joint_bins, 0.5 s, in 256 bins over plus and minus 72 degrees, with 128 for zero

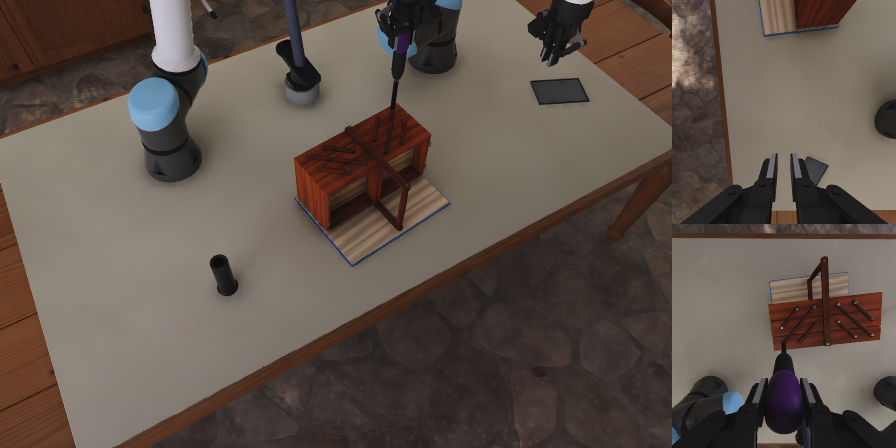R joints 48 9 74 84 90 48, 333 83 390, 0 0 -100, 0 -100 0, 34. L joints -15 -13 105 93 90 75, 477 392 322, 0 1 -100, -100 0 0, 14. Camera 1093 -509 1119, -48 27 -83, 49 87 0

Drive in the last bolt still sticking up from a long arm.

128 128 129 129 128 128 73 128 128 128 128 128 128 42
